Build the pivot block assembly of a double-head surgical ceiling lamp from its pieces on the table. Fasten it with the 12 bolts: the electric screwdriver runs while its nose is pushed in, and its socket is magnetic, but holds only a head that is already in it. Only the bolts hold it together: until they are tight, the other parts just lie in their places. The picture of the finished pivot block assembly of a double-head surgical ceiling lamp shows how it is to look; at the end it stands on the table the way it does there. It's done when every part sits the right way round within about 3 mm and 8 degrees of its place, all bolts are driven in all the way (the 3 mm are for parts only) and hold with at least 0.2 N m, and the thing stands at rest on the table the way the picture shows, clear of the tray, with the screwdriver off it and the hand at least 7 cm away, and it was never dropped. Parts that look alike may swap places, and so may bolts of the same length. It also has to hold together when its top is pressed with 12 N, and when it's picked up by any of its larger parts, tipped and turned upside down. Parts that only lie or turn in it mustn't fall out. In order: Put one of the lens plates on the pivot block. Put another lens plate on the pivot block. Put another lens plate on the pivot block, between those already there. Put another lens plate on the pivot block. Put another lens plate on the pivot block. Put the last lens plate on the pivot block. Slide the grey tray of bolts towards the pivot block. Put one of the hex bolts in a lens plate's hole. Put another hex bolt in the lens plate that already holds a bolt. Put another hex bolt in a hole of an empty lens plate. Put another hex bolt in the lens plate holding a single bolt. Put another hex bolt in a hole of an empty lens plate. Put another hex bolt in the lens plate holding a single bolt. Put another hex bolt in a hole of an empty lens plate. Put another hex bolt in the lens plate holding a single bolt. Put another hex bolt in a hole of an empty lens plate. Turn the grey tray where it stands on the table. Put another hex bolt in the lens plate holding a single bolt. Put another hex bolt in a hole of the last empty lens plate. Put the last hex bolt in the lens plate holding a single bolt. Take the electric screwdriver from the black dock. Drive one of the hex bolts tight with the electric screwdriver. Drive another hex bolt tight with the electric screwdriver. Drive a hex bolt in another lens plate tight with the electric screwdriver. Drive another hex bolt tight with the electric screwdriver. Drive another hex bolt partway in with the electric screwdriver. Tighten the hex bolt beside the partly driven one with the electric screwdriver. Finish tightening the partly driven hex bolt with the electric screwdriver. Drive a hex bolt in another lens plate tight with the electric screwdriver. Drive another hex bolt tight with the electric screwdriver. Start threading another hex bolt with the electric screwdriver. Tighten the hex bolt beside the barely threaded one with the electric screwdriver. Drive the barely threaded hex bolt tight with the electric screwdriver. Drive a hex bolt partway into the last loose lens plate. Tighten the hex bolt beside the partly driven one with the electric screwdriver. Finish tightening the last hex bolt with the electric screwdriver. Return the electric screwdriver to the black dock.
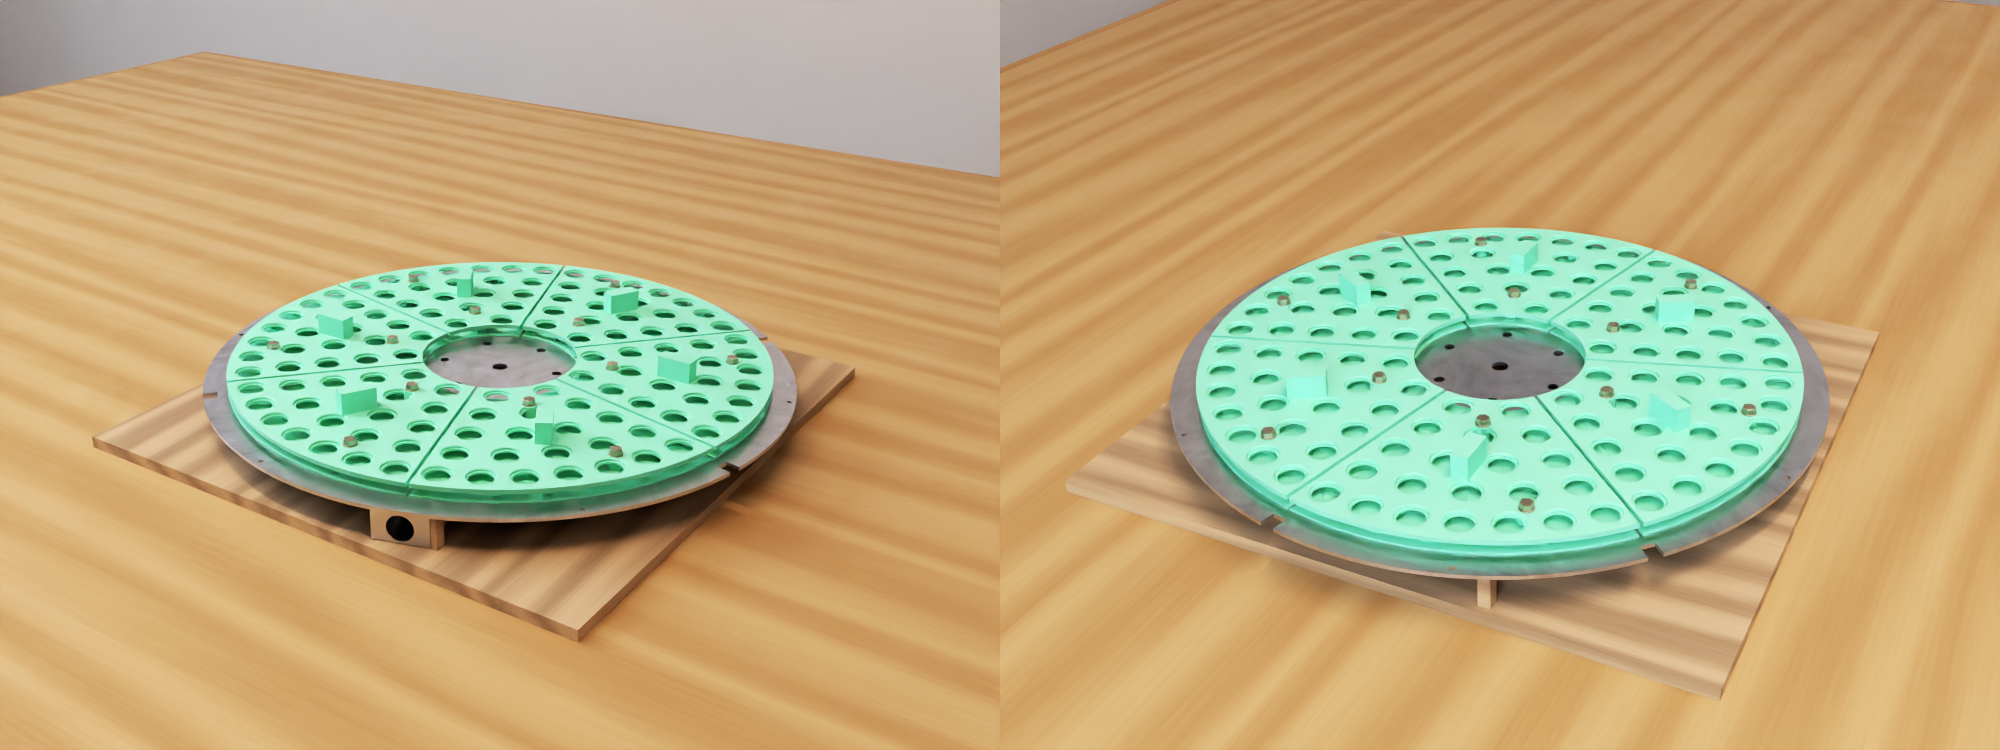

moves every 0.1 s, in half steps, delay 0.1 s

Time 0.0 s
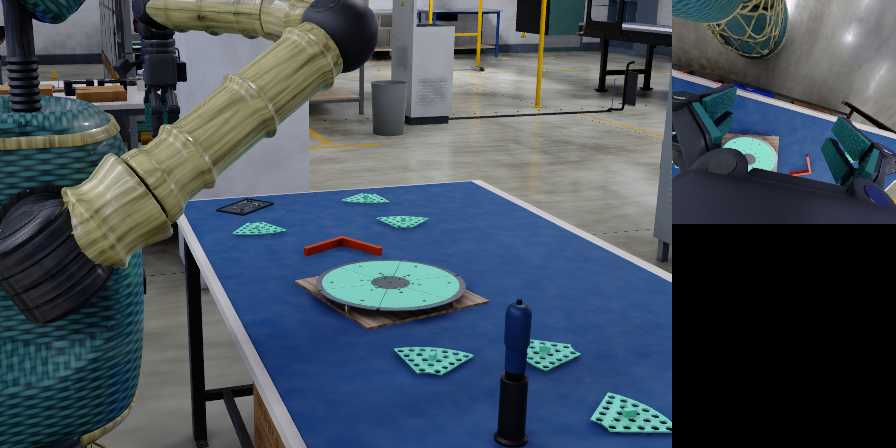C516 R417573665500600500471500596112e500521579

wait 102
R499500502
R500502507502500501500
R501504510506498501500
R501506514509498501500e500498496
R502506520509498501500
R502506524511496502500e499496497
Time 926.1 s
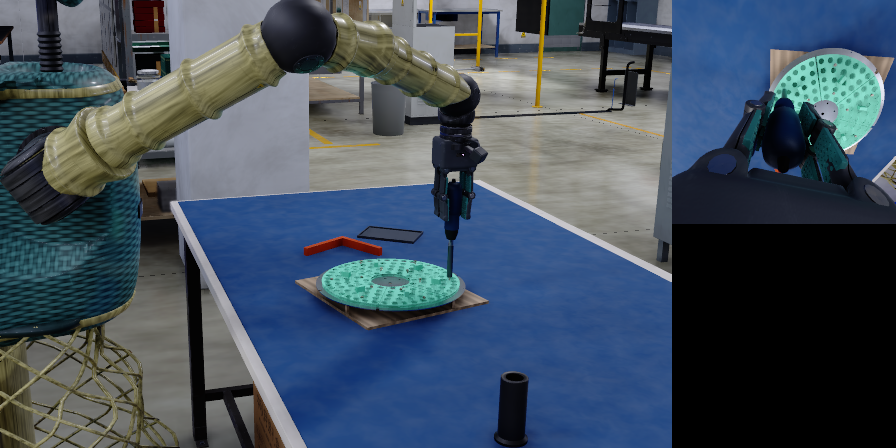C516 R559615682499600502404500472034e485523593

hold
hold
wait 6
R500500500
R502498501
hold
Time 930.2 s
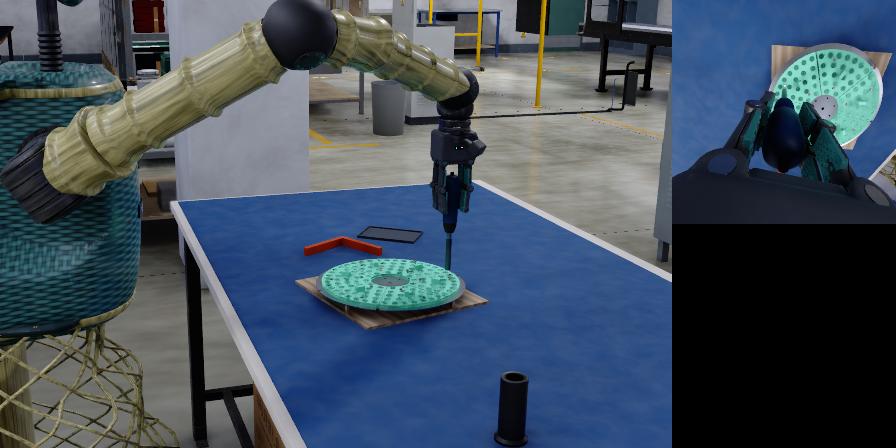C516 R558613685499600501404499472034e485522595

hold
hold
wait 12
R502500501497500501500
R504500500496500502500
R508502502493500505500
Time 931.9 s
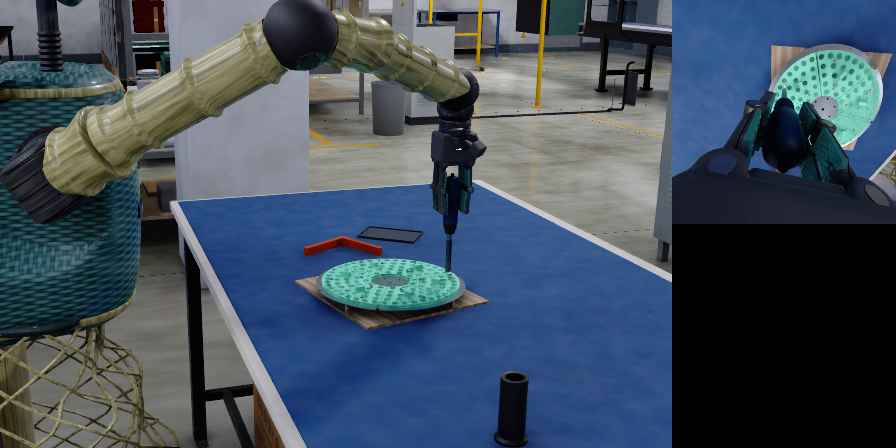C516 R559613685498600500404498472034e486522596

R508504502492500507500
R510504503492500507500
R510504503493500505500
R506504501
R503504499497500501500
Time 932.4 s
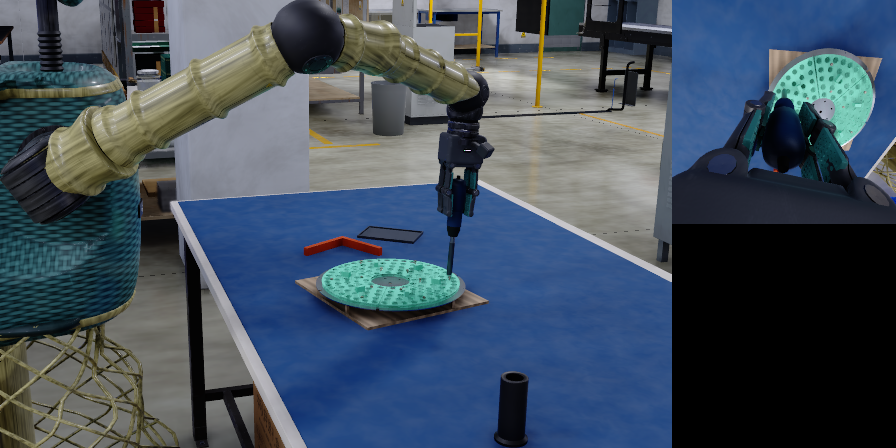C516 R561615686493600493404491472034e488524603

hold
R499500502
hold
R499500502
R502500501
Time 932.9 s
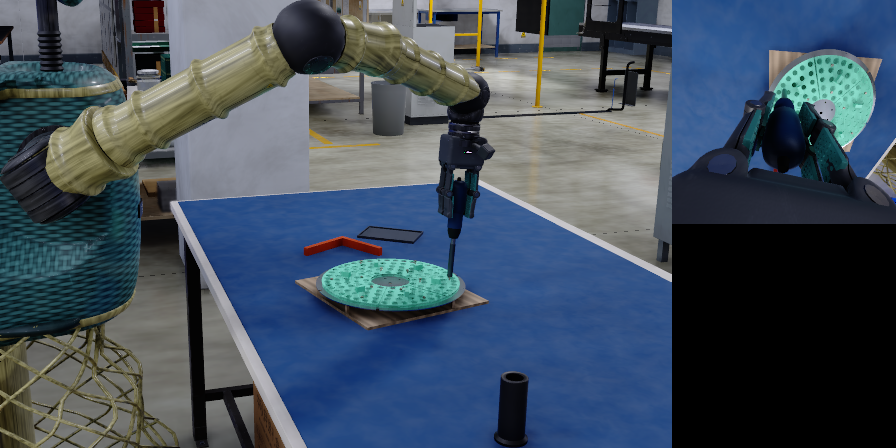C516 R561615686493600493404491472034e488524603

hold
R501500503
R501500503
R499500502501500498500
R496498495504500498500
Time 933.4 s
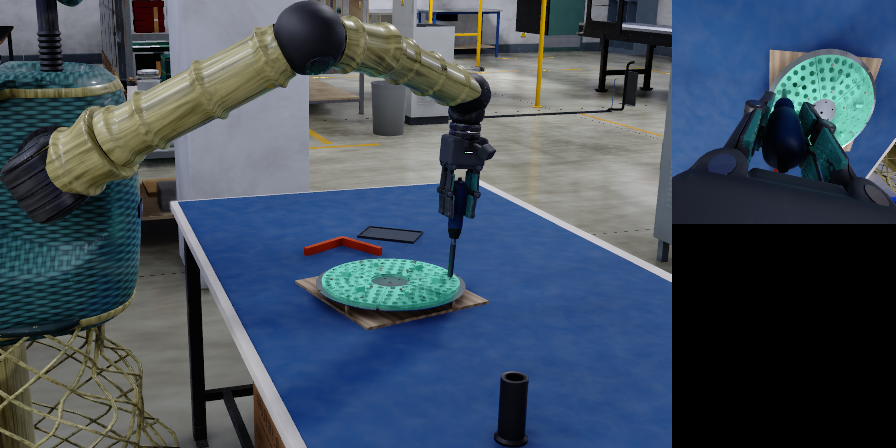C516 R561616686493599493404491472034e488525604

R493498492505500496500
R492498491507500495500
R492500491507500495500
R493500489505500496500
R492500491505500496500
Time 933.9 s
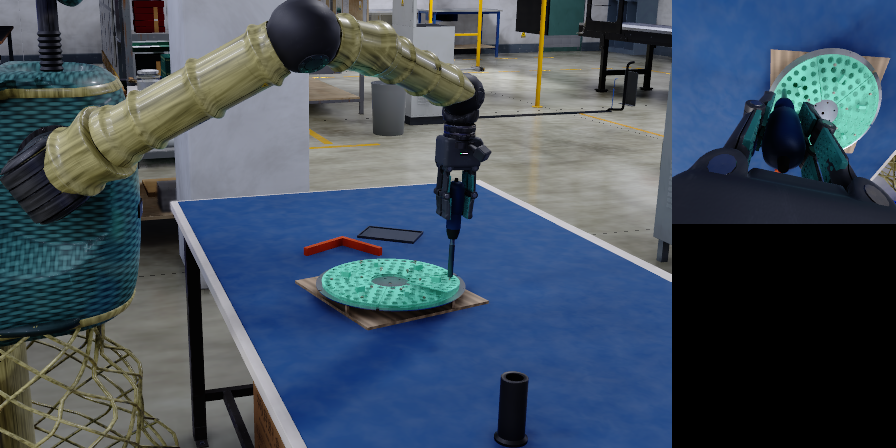C516 R559615684498600499404498472034e486523597

R493500492504500498500
R494500494
R498500496500500500500
hold
hold
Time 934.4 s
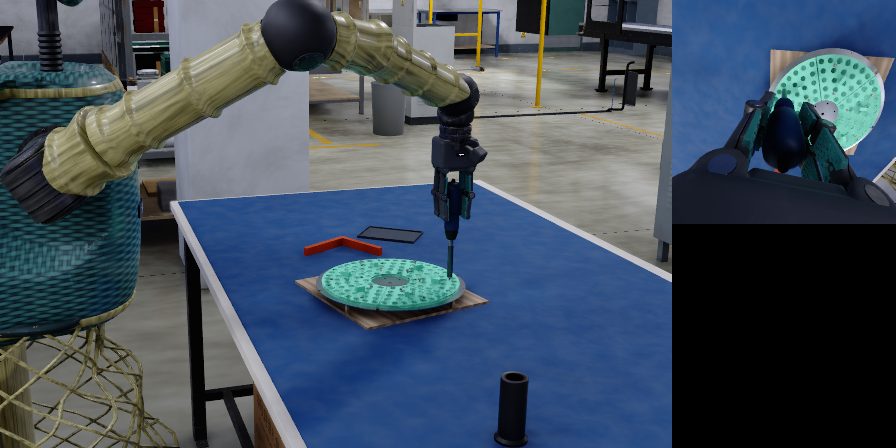C516 R558615682500600502404500472034e485522593

hold
hold
hold
hold
hold
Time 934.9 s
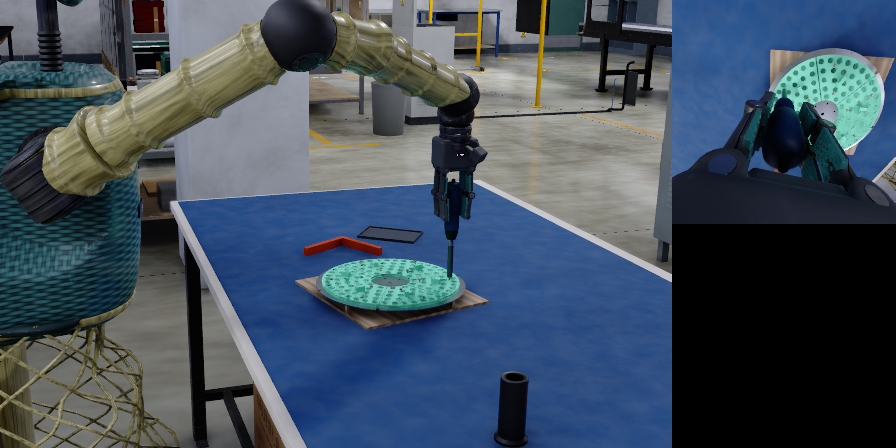C516 R559615682500600502404500472034e485522593

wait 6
R500500500
hold
R499498502
R499496502
hold
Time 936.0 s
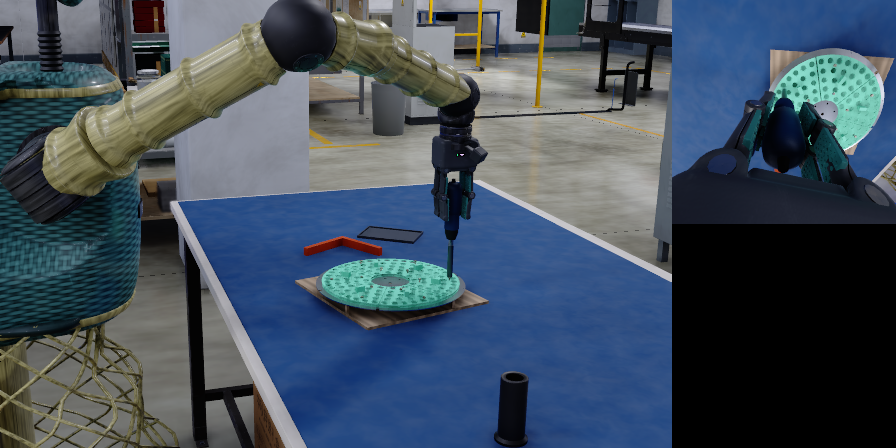C516 R558615682500600501404500472034e485522594

R500496500
R500494500
hold
R501494503
R499494502
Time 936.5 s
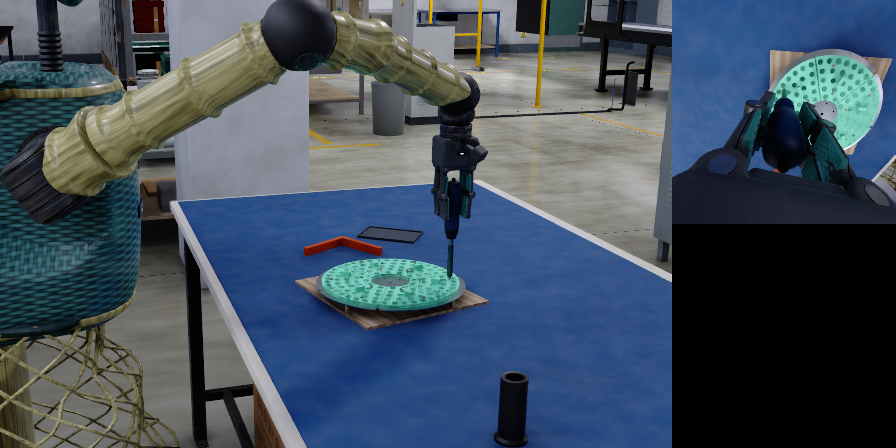C516 R559615682500600501404500472034e485522594

R499494502e502504497
hold
R500496500
hold
hold
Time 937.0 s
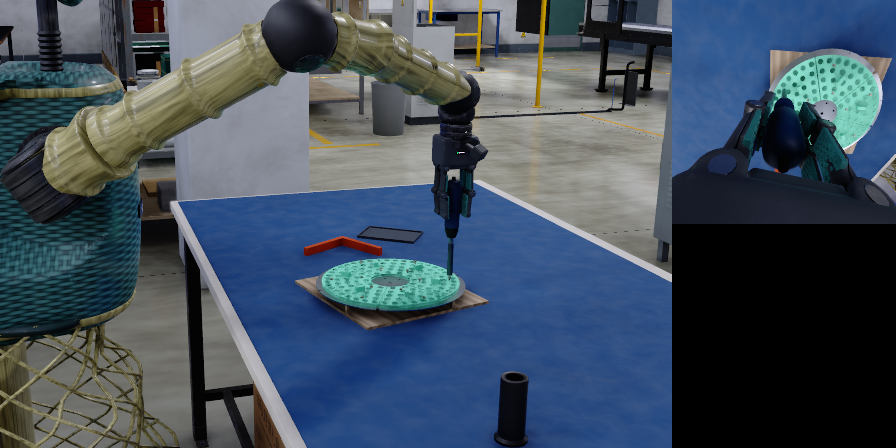C516 R559614683499600501404500472034e485522593

hold
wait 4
R500494500
R500492500
R496490500
R488488500
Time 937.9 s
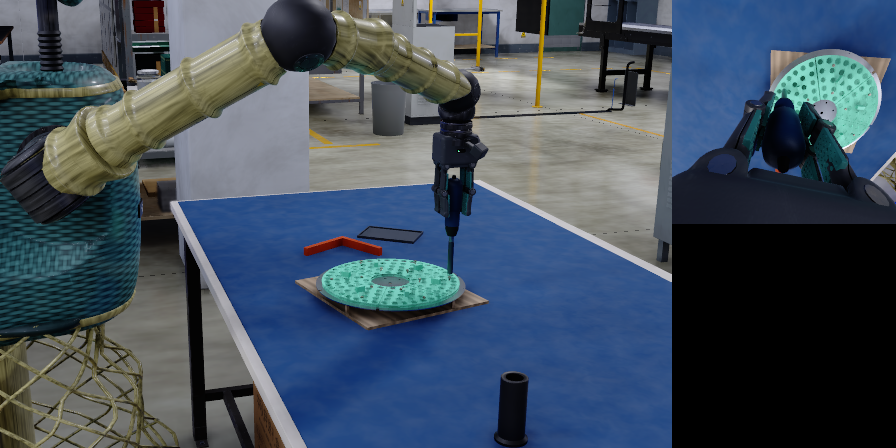C516 R558613682500600501404500472034e485522593

R479484500
R468482500
R459484499
R454488499
R454494499e486490480
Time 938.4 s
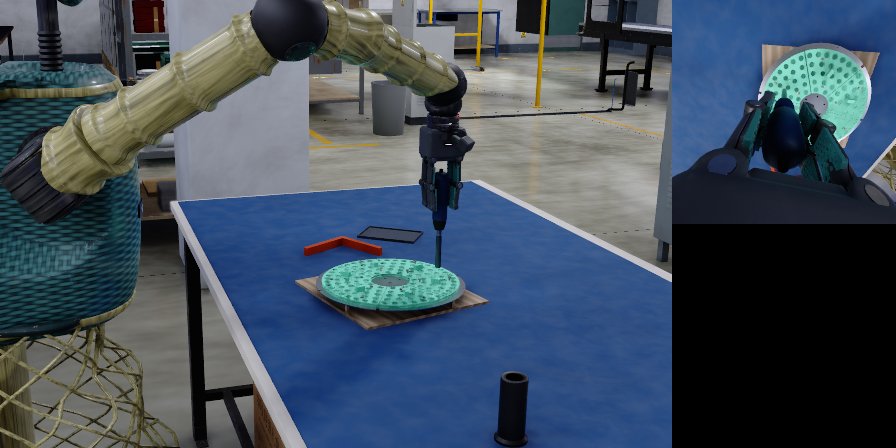C516 R550610682500600501404500472034e481517590

R462498499
R467504497
R477506500
R487508502
R497508501
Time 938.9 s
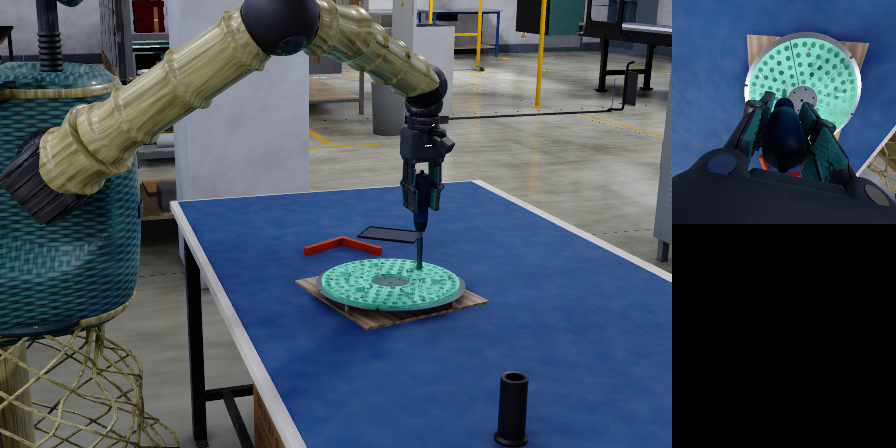C516 R542611682500600501404500472034e479516587

R500508500
R500504500
hold
R499500502
hold
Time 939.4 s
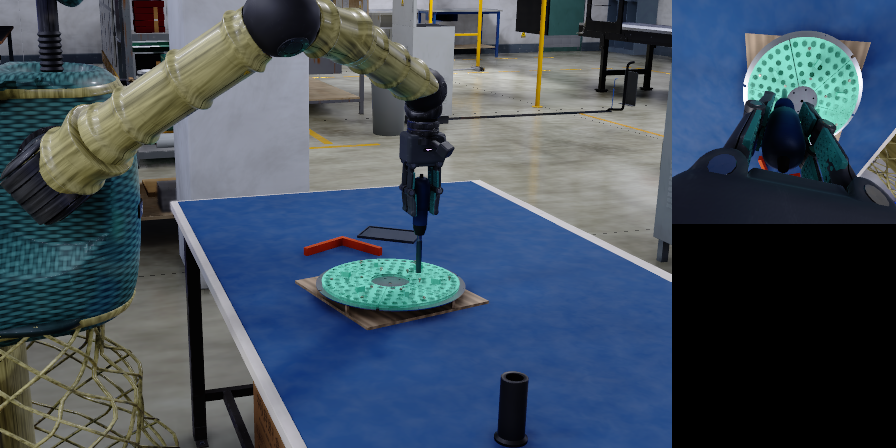C516 R542613682500600501404500472034e479516587

R500498500
hold
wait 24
R502500501498500503500
R506502501496500507500
R511504502493500508500
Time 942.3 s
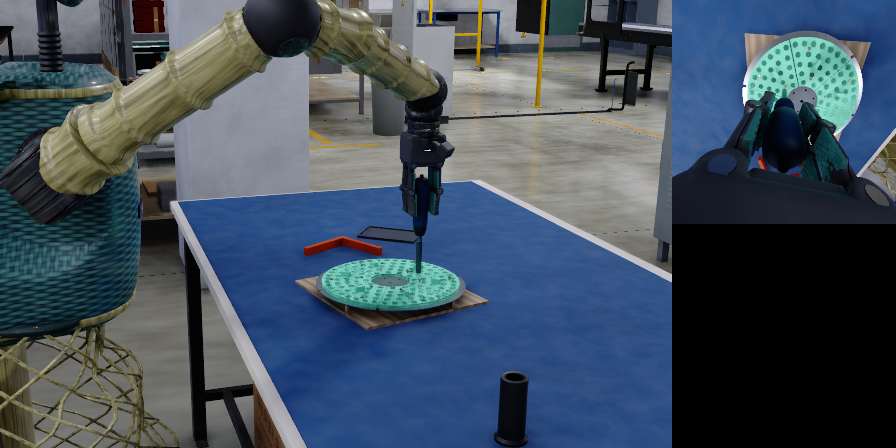C516 R543613682498600500404498472034e480517588

R511504502493500508500
R511502502494500506500
R511504502494500506500
R507504500
R503504499
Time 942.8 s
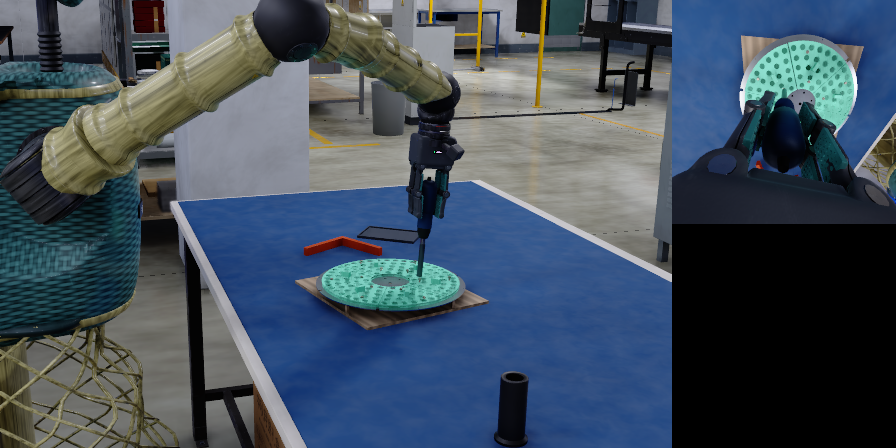C516 R546615682491599495404490472034e483519594

hold
R499500502
hold
R501500503
hold
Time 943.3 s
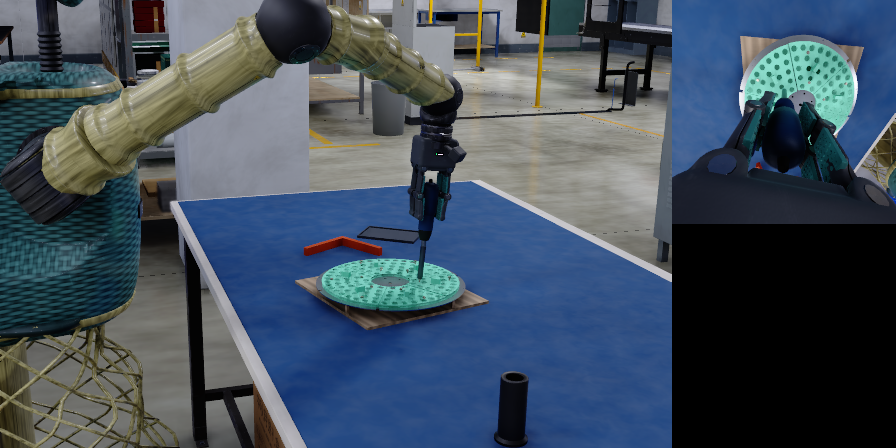C516 R546615682491599495404490472034e483519594

hold
R502500501
hold
R500498500499500497500
R497498498501500494500
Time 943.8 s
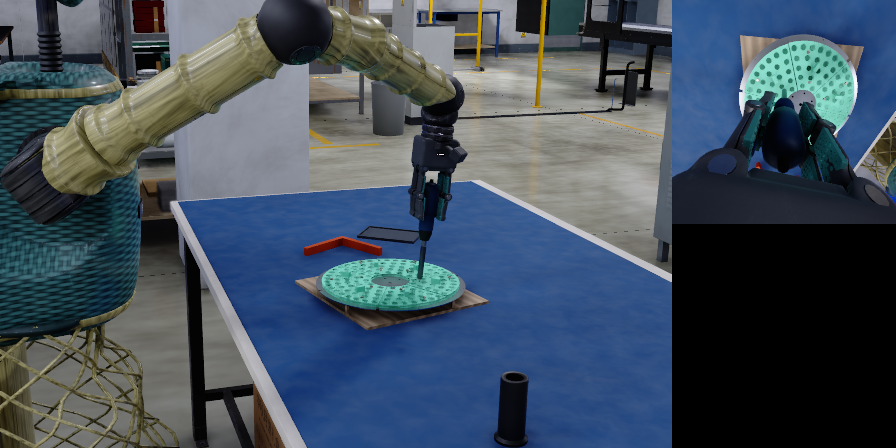C516 R546616682490599495405489472034e483520594

R493498496504500493500
R491498492506500494500
R489496491506500494500
R489496491506500494500
R491496492506500494500
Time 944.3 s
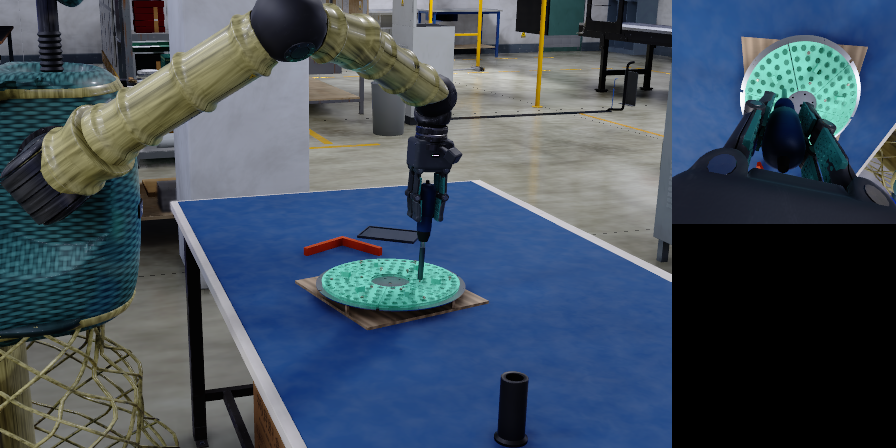C516 R544616680496600498404496472034e480518588

R492496493505500496500
R495498497e497504485
hold
R500498500500500500500
R500498500
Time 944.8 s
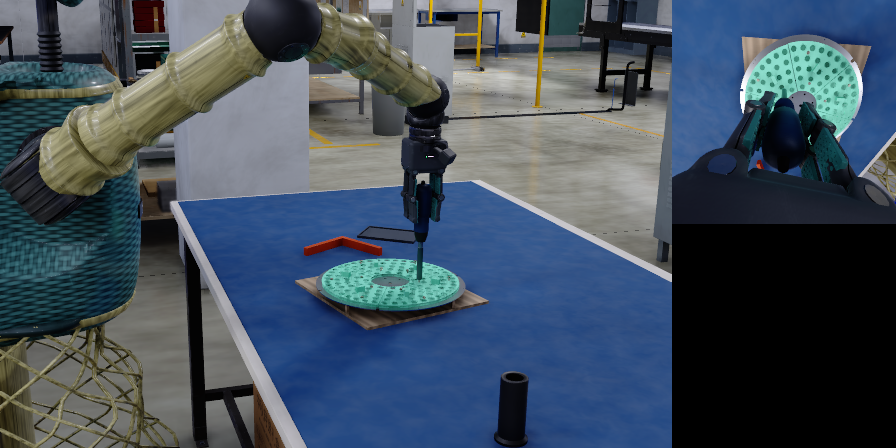C516 R543616679499600501404499472034e479518585

hold
hold
hold
hold
hold
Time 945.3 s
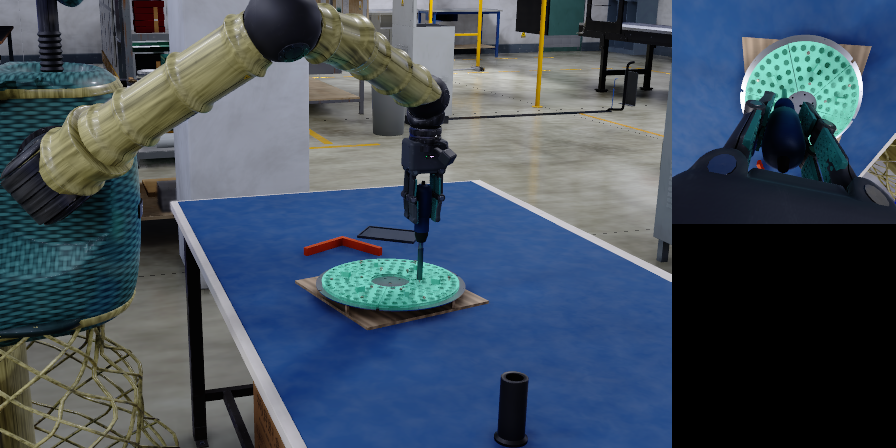C516 R543616679499600501404499472034e479518585

hold
hold
hold
hold
hold
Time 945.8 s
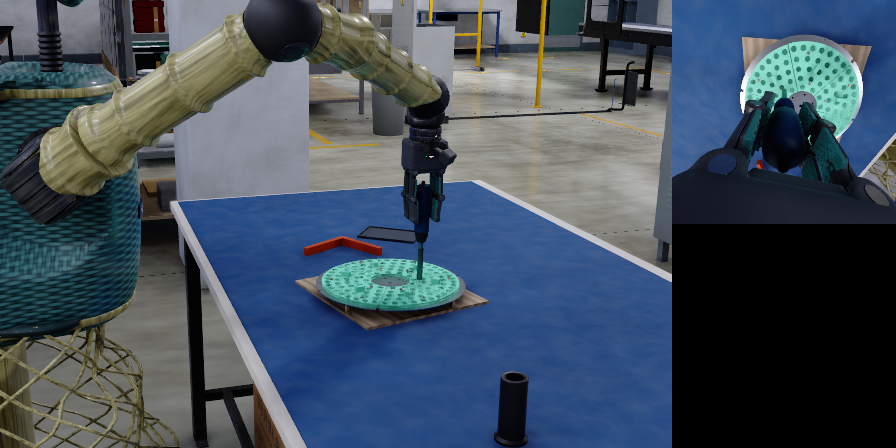C516 R543616679499600501404499472034e479518585

hold
hold
R499498502
R499500502
R500500500
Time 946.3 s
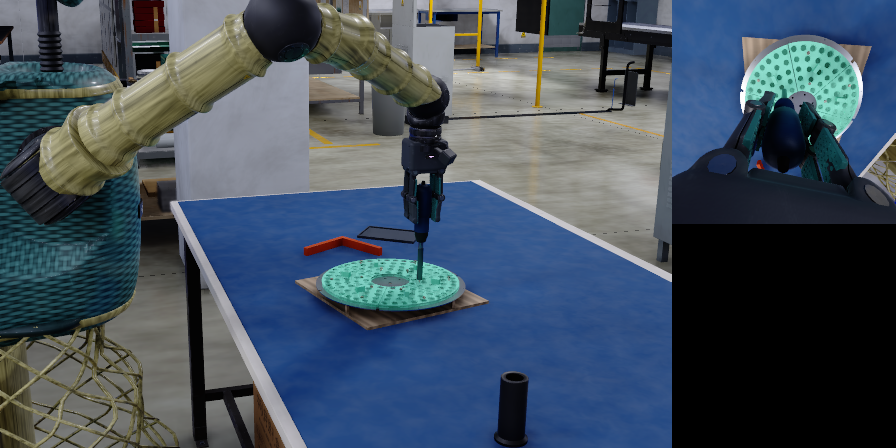C516 R543616679499600501404499472034e479518585

R500500500
hold
R500502500
hold
hold
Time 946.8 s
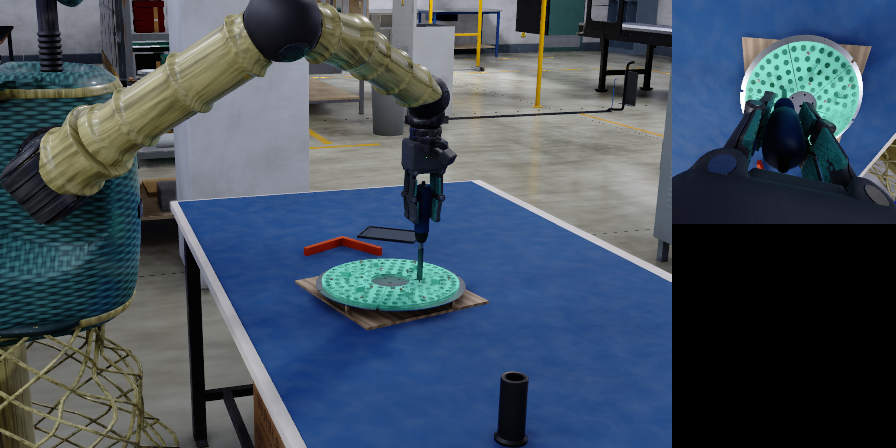C516 R543616679499600501404499472034e479518585

R500504500
R500506500
R499506502
R499506502
hold
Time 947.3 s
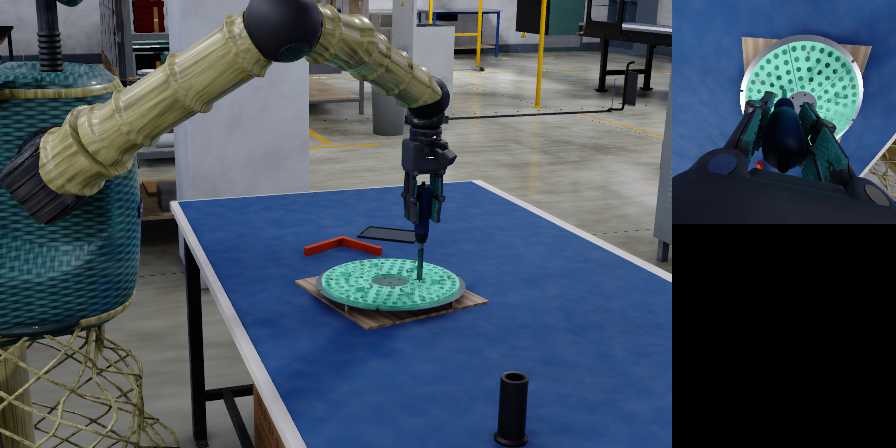C516 R543616679499600501404499472034e480518585

hold
hold
hold
R499506502
hold
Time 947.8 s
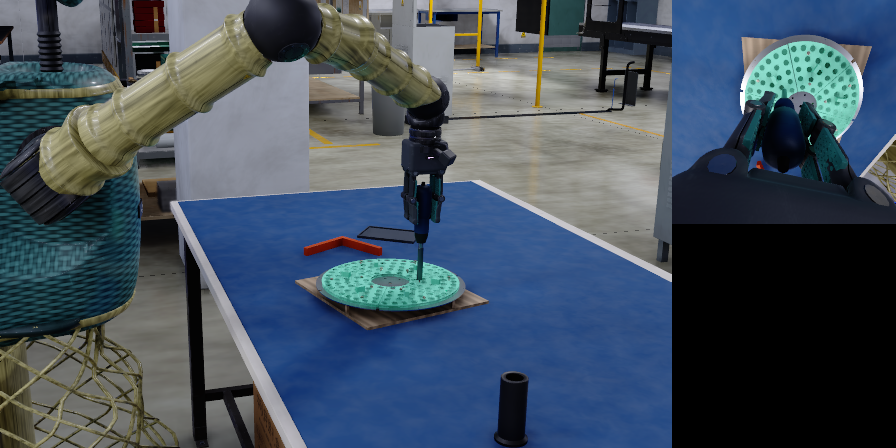C516 R543616679499600501404499472034e480518585

R500506500
hold
hold
hold
hold
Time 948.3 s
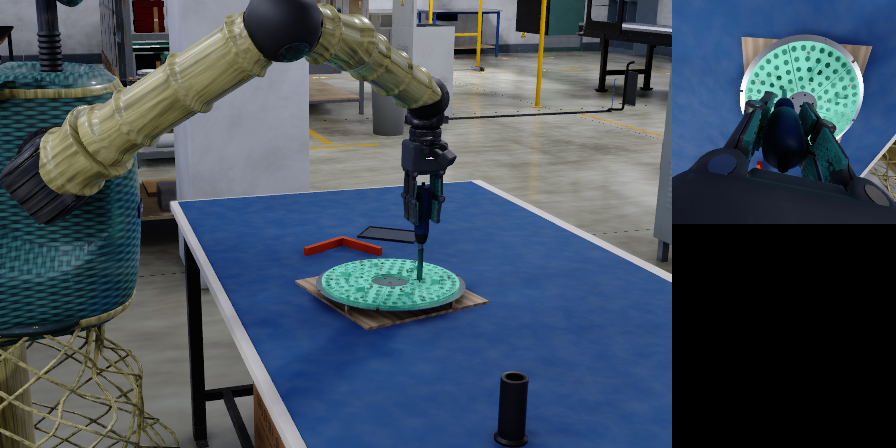C516 R543616679499600501404499472034e480518585

R499506502
hold
hold
R500506500
hold
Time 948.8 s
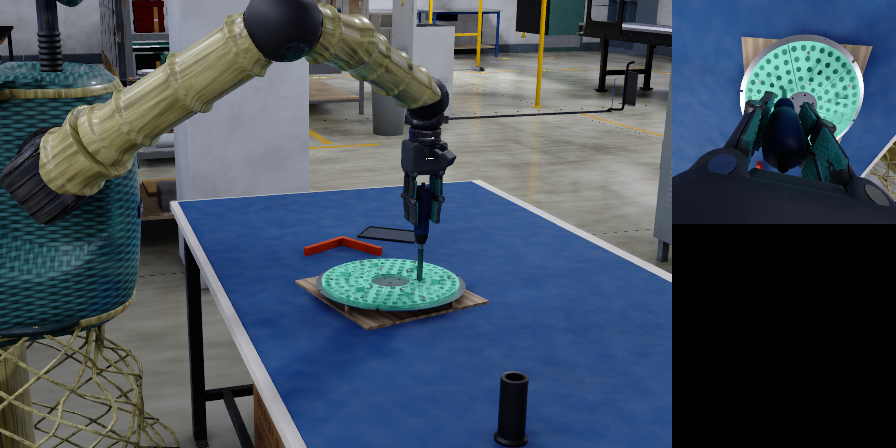C516 R543617679499600501404499472034e480518585

hold
hold
hold
hold
hold
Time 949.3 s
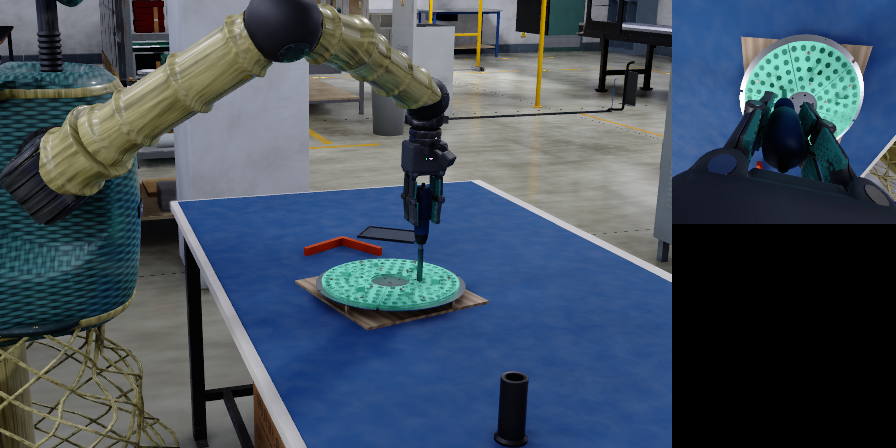C516 R543617679499600501404499472034e480518585

hold
hold
hold
hold
hold
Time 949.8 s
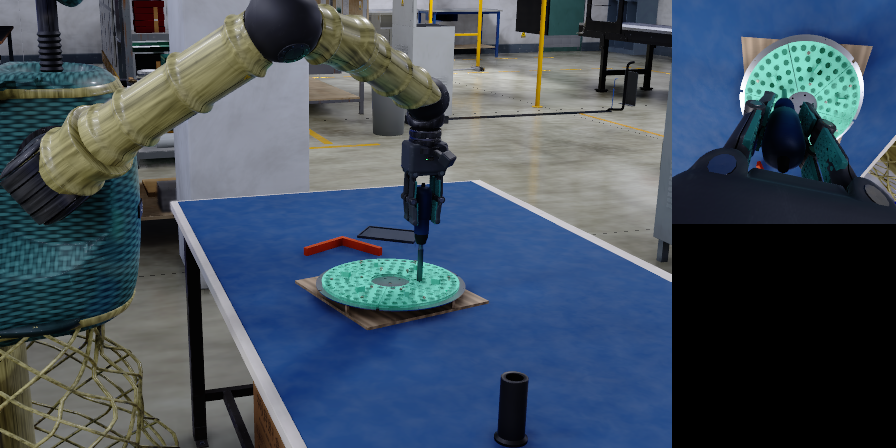C516 R543617679499600501404499472034e480518585

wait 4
R500506500
R500508500
hold
hold
hold
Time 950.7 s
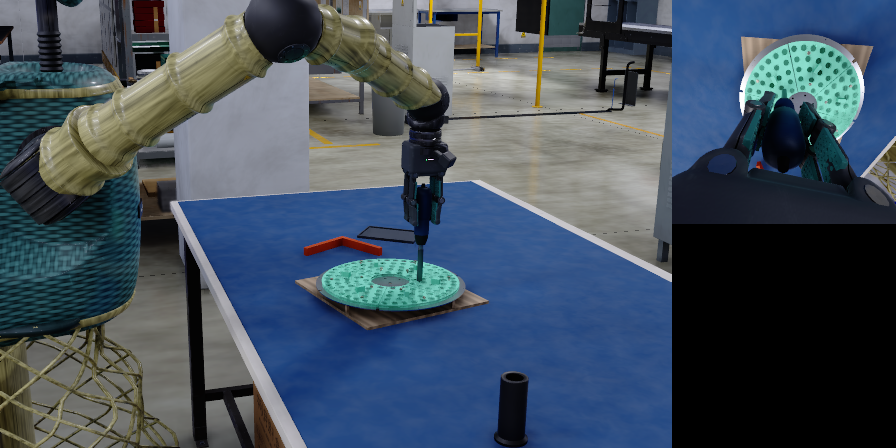C516 R543617679499600501404499472034e480518585

hold
hold
hold
hold
R500506500
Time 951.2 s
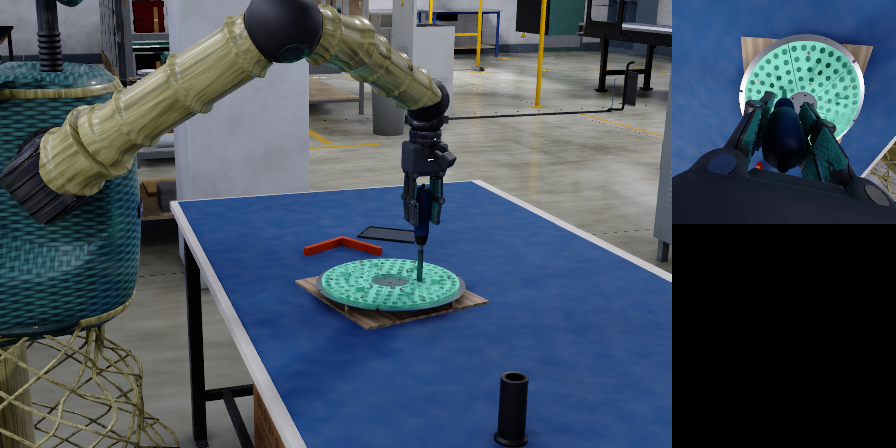C516 R543617679499600501404499472034e480518585

hold
hold
R500506500
hold
hold
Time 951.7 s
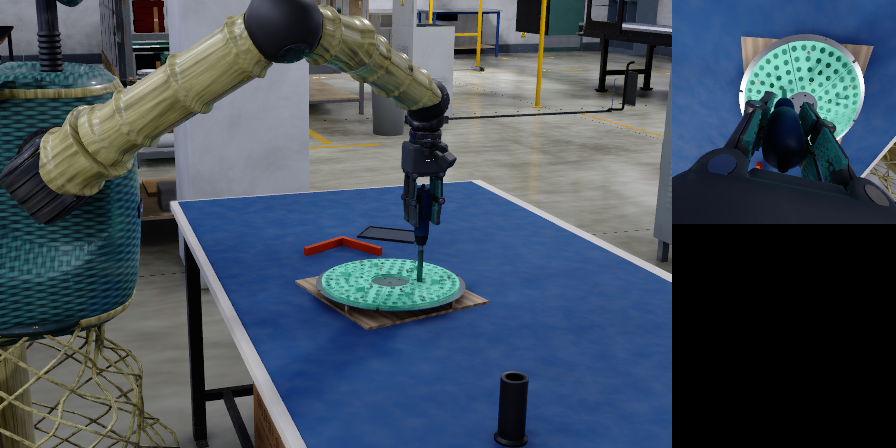C516 R543617679499600501404499472034e480518585

R500506500
hold
hold
R501506503
hold
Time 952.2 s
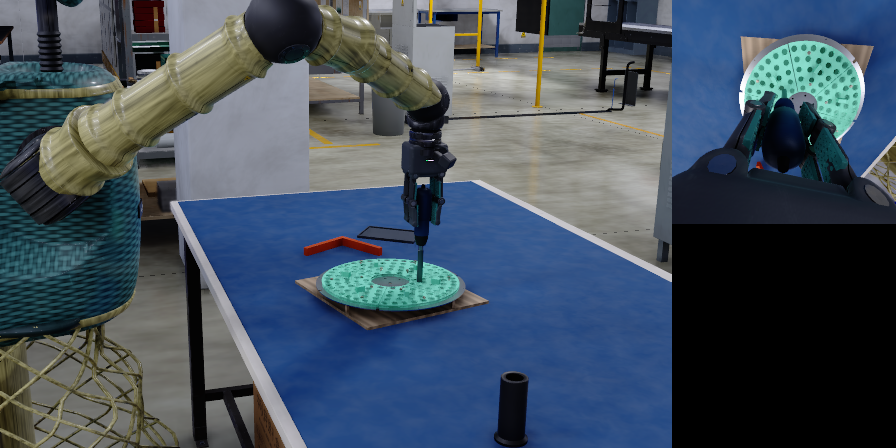C516 R543617679499600501404499472034e480518585

R500506500
R500506500
hold
hold
hold
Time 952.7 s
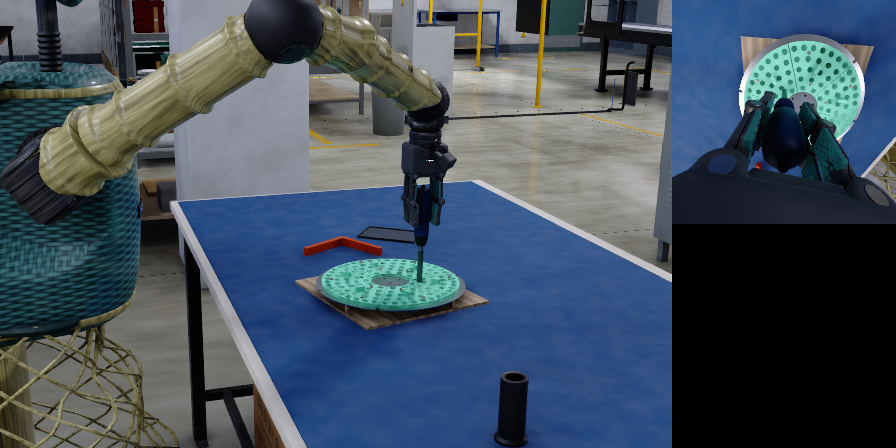C516 R543618679499600501404499472034e480518585

R500508500
hold
hold
hold
hold
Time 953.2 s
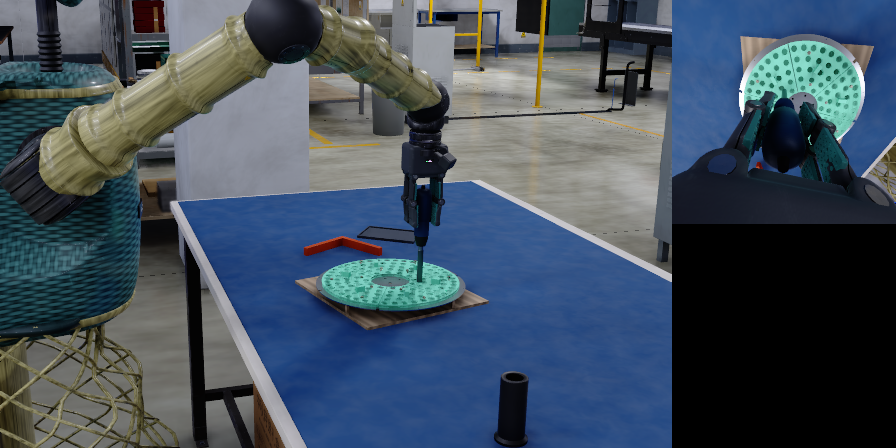C516 R543618679499600501404499472034e480518585

hold
hold
hold
hold
hold
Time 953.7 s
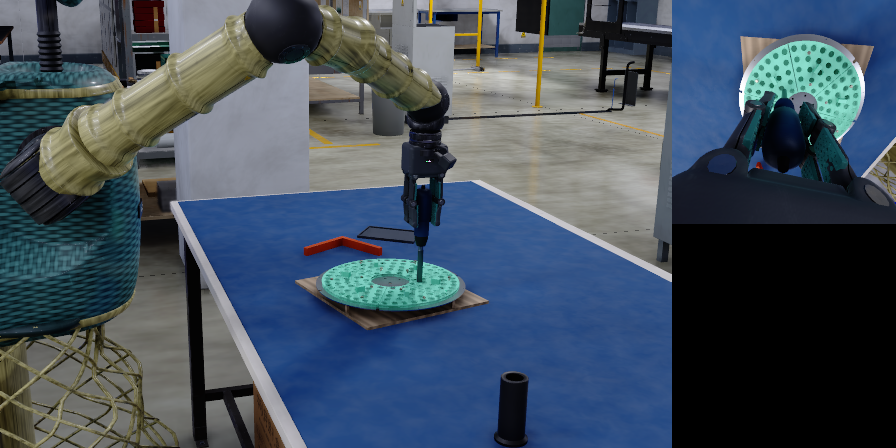C516 R543618679499600501404499472034e480518585

hold
R501504503
R502500501
R502496501
R500496500
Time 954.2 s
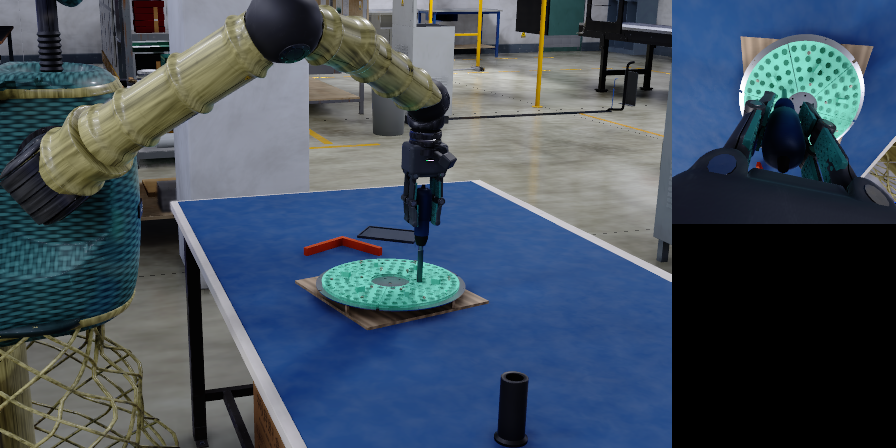C516 R543617679498600501404499472034e480518585

R499496502
hold
hold
R500494500
hold
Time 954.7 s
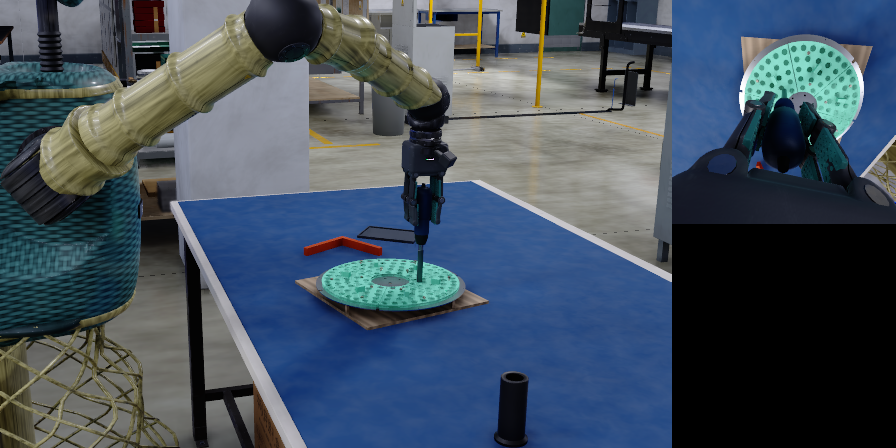C516 R543617679499600501404499472034e480518586

R502492501
R501490503
R499492502
hold
R498498499
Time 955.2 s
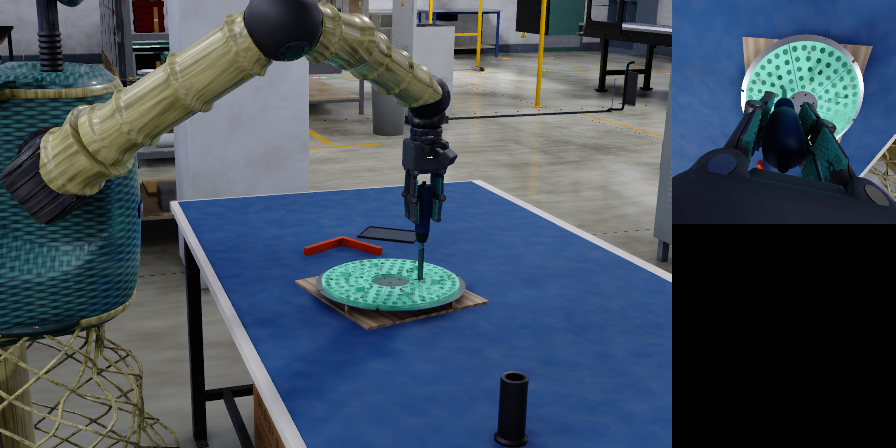C516 R543616679499600501404499472034e479517585

hold
hold
hold
hold
hold
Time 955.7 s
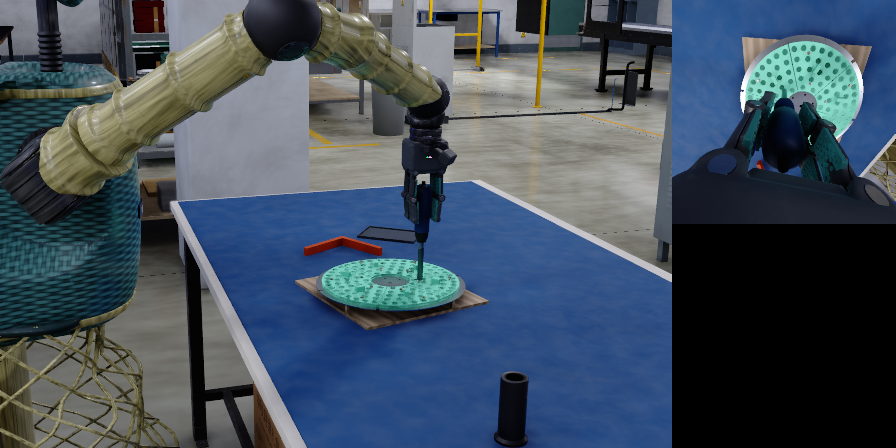C516 R543616679499600501404499472034e479517585

hold
R500496500
R500494500
R499492502
R499488502
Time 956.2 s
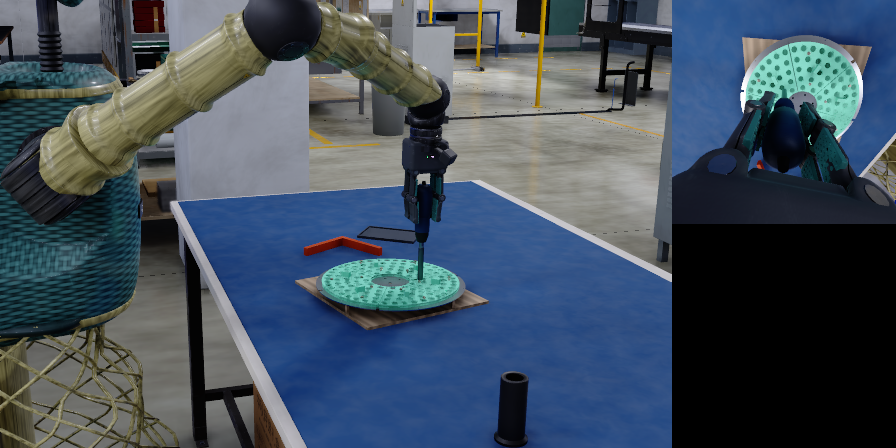C516 R543615679499600501404499472034e479517585

R503484502
R511482504
R520480509e507506508
R531480514
R538484515
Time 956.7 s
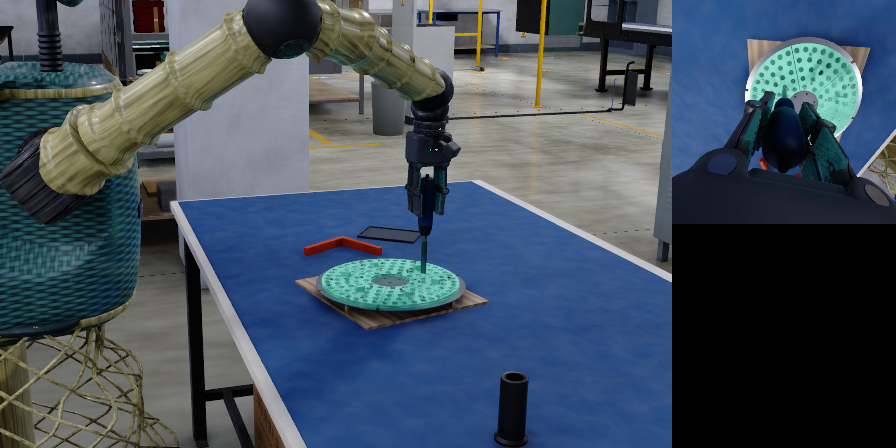C516 R546611681499600501404499472034e480518588

R539488516
R536494514
R532500512
R526506511
R515508506
